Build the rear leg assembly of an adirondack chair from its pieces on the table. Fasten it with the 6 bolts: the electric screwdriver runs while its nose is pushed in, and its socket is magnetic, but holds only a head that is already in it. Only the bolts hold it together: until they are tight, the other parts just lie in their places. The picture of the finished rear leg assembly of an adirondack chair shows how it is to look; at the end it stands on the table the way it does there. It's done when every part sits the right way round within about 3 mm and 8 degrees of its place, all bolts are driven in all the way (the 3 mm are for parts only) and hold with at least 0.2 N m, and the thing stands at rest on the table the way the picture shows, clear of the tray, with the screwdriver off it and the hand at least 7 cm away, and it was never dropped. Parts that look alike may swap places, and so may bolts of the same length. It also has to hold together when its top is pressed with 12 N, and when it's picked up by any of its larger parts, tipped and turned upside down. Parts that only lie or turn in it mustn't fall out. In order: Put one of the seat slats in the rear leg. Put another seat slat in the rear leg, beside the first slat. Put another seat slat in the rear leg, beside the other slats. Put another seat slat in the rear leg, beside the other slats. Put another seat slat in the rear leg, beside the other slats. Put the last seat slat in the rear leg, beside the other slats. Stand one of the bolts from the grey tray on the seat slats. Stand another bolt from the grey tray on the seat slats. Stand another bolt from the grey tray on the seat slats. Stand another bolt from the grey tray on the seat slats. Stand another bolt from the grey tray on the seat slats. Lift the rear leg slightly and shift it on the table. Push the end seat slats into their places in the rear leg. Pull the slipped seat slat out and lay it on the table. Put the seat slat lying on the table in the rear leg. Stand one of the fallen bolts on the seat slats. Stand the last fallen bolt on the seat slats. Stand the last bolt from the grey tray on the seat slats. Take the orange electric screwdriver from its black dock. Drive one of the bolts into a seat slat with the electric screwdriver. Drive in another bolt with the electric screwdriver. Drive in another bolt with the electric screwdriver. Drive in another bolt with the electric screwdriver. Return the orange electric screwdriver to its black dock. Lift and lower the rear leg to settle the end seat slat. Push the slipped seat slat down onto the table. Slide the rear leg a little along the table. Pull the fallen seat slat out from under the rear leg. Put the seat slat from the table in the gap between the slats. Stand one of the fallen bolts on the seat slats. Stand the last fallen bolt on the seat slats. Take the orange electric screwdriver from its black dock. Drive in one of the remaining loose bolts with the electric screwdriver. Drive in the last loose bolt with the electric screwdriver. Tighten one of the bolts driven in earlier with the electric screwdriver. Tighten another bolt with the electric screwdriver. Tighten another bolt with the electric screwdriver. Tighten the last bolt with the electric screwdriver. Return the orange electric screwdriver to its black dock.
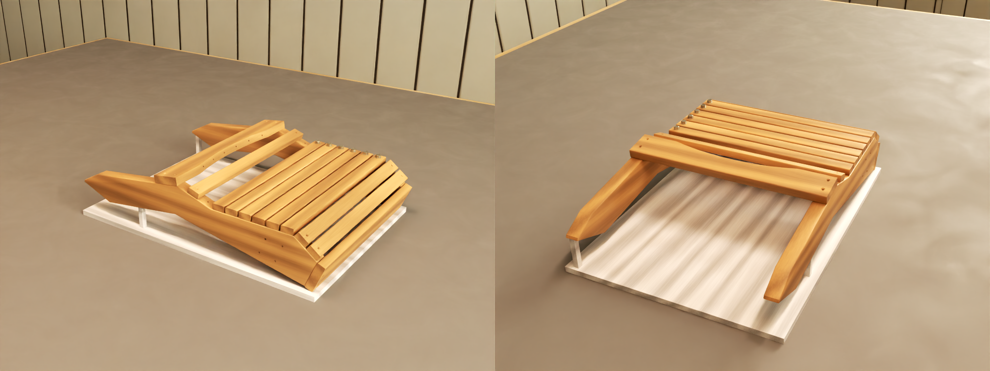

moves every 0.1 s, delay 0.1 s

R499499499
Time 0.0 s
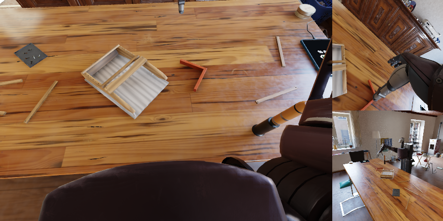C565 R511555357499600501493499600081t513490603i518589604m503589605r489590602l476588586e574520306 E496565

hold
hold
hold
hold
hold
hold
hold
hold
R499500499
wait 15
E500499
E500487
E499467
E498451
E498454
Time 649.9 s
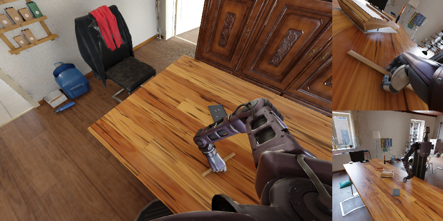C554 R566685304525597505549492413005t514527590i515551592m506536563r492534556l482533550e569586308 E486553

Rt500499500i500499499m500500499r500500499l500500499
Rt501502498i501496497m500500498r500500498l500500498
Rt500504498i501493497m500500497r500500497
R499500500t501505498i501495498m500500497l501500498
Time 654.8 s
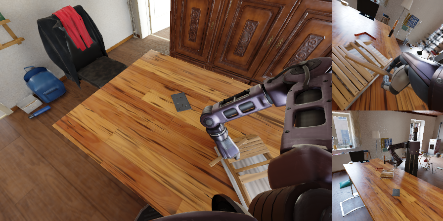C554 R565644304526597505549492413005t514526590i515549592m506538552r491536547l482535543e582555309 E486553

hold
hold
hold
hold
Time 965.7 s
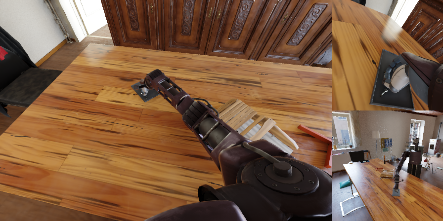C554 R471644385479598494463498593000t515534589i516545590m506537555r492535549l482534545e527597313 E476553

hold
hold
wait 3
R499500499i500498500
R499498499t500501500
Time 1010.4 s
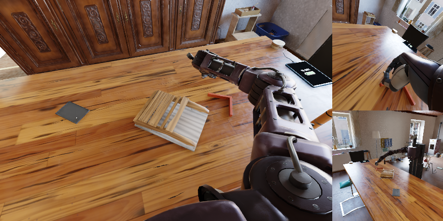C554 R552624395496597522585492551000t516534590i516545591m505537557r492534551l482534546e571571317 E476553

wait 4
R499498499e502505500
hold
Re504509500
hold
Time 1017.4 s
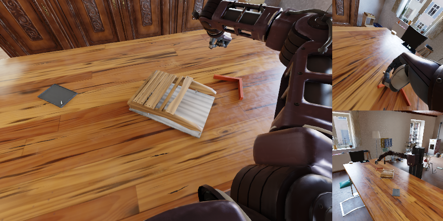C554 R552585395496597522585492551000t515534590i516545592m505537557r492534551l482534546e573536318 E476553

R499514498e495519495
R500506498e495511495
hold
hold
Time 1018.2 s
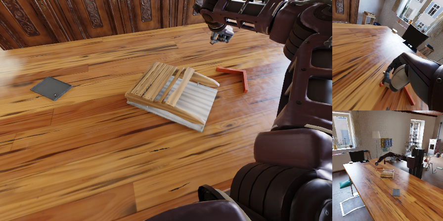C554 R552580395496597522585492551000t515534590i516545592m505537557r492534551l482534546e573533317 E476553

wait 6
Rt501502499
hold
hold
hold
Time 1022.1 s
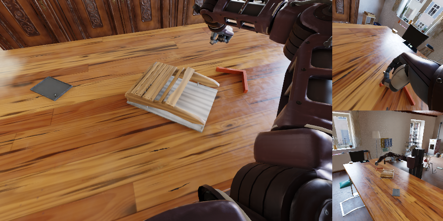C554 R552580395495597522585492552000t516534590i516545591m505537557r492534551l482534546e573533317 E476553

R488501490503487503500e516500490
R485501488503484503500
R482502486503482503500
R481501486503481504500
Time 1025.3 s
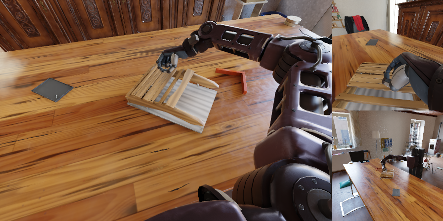C554 R498589359458574448421498561000t515535590i516545591m505537557r492534551l482534546e576550318 E476553

R482504489496483501500
R484507490496485501500
R489510492497490501500
R494513495499494501500
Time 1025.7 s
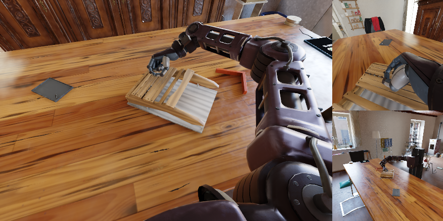C554 R492590355470570435409499541000t515535590i516545591m505537557r492534551l482534546e565553323 E476553

R497513497500497500500
R499511499500499500500
R499506499
hold
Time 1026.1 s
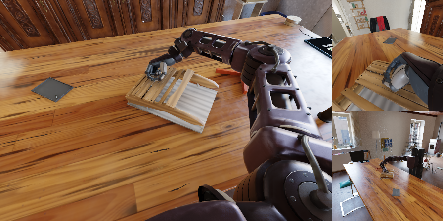C554 R491595354473569433407499536000t515535590i516545591m505537557r492534551l482534546e562557324 E476553

R499500498
hold
R500500499
hold
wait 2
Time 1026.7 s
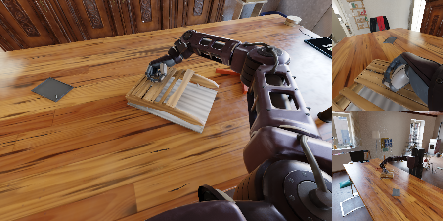C554 R491596354473569433407499536000t515535590i516545591m505537557r492534551l482534546e562557324 E476553

hold
Ri500498500
hold
Rt500502498
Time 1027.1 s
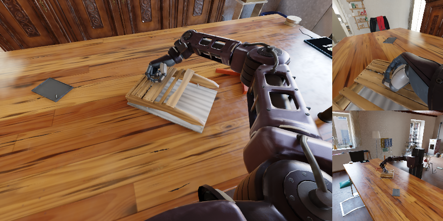C554 R491596354473569433407499536000t515535590i516545591m505537557r492534551l482534546e562557324 E476553

hold
hold
hold
hold
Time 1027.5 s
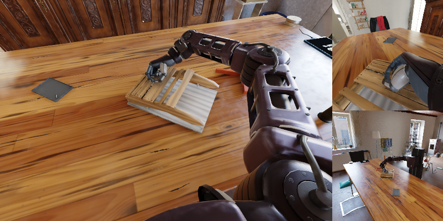C554 R491596354473569433407499536000t515534590i516545592m505537557r492534551l482534546e562557324 E476553

hold
hold
hold
Rt501502499
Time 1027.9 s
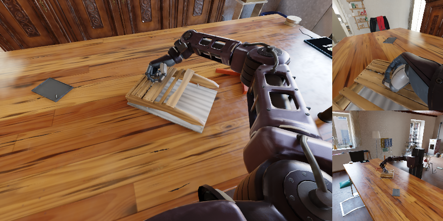C554 R491596354473569433407499536000t515534590i516545592m505537557r492534551l482534546e562557324 E476553

hold
Ri500498498
hold
hold
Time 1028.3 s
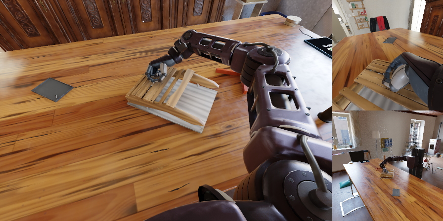C554 R491596354473569433407499536000t516534590i516545592m505537557r492534551l482534546e562557324 E476553

hold
hold
hold
hold
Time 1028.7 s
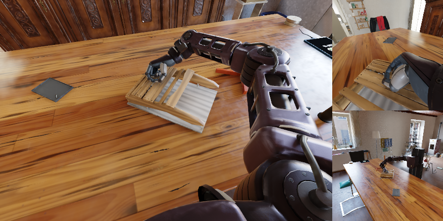C554 R491596354473569433407499536000t516534590i516545591m505537557r492534551l482534546e562557324 E476553

hold
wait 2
R499500499
hold
R498501501500500499500
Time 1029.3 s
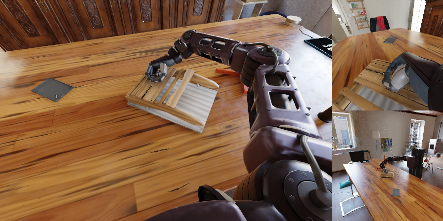C554 R491596354473569433407499536000t516534590i516545591m505537557r492534551l482534545e562557324 E476553

R498502502l500499501
R499503501500501499500
R500503500
hold
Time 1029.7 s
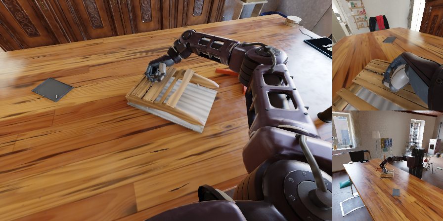C554 R490597355473569433407499537000t516534590i516545591m505537557r492534551l482533546e561557325 E476553

hold
hold
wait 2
Rt500501500i500498499
Ri500499500
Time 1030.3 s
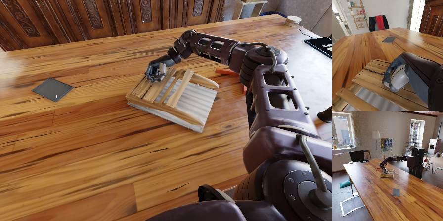C554 R490597355473570434407499537000t516534590i516545591m505537557r492534551l482533546e561557325 E476553

Rt500498500i500502500
Rt500496500i499504500
Rt500493500i499507500
Rm500500502r500500502l500500502
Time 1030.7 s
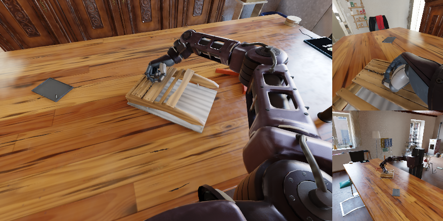C554 R490597355473570434407499537000t516533590i516546591m505537557r492534551l482533546e561557325 E476553

Rt499496500m500499503r500499502l500500504
Rm500499503r500499503
Ri500501500m500499503r500500502l499500504
R499500500m500500502r500500502l499500504
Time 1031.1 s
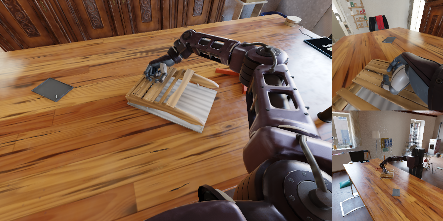C554 R490597355473570434407499537004t515527590i515552592m505536560r492534553l483533548e561557325 E476553

R500498500500500499500
R500494500503501498500m500501501l499500502
R501492501507502497500
R502491503512503495500l500500499
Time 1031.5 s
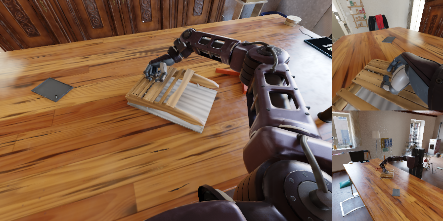C554 R490596355474571435407500537005t515527590i515552592m505536562r492534555l482533552e562556324 E476553

R502491504515503494500
R502491504516503493500l500500498
R501492503515503493500l500500499
R501495502512503495500
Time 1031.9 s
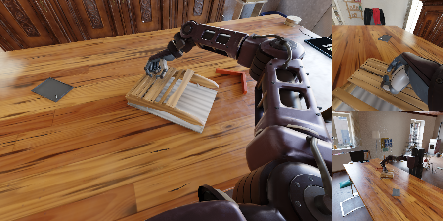C554 R491593357477583449409500541005t515527590i515553592m505537562r492534555l482533551e566551323 E476553

R500496501508502497500
hold
R500499500
hold
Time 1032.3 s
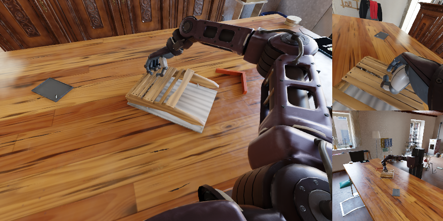C554 R492592358480590460410499544005t515527590i515553592m505537562r492534555l482533550e568548322 E476553

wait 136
R500498499
R500497498t500497500i500503500
R500495496500502499500t498487501i498514500
R500493494501504498500t498481506i497524508
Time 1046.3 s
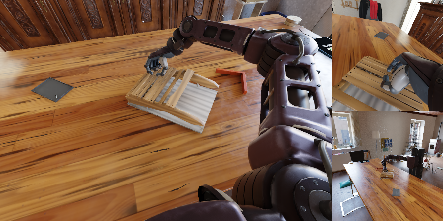C554 R492592358480590460410499544006t515526590i515553592m505537562r492534555l482533550e568548322 E476553

R501493489502509496500t499479512i498527514e512486493
R502494484502514495500t501479513i500517512
R504495479502517494500t502486508
R503495477502518494500t499493502i500501500
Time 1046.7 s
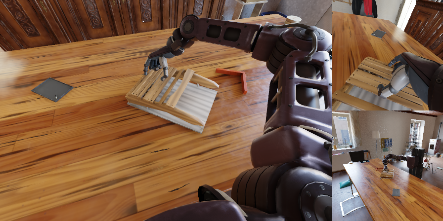C554 R492589355480591464415502553044t514503602i512583605m505537562r492534555l482533550e572543319 E476553

R503495477502518494500t499498500i500501500
R503496477502518494500t498499500
R503496477501518493500
R503497478501518493500e503485494
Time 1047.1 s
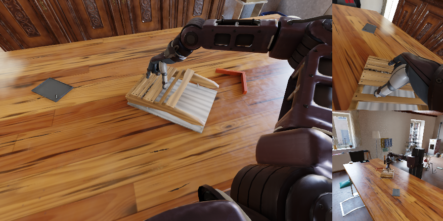C554 R494588346480594472431507572052t513496605i513584605m505537562r492534555l482533550e578538315 E476553

R502497478500518493500
R502496477500518493500
R502495477499518493500
R503495478499519493500
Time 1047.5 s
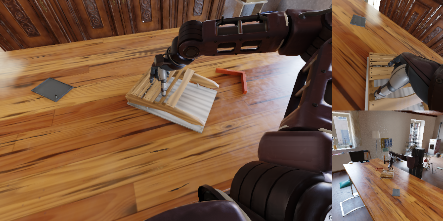C554 R495587338482596477451511586052t512495605i513584606m505537562r492534555l482533550e579532313 E476553

R502496479498519493500
R502497479498518493500
R502498481498516494500
R502501484499514495500
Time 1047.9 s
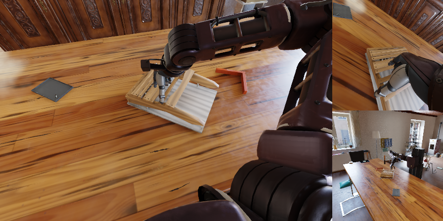C554 R496585330485597480475516596052t512495605i513584606m505537562r492534555l482533550e575527314 E476553

R501506489499509496500e490492503
R500510493
R500510497499501499500
R500506499
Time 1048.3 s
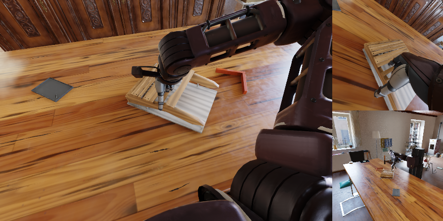C554 R497587325488597480490518598052t512495605i513584606m505537562r492534555l482533550e571524315 E476553

R500503499
hold
R499500499
hold
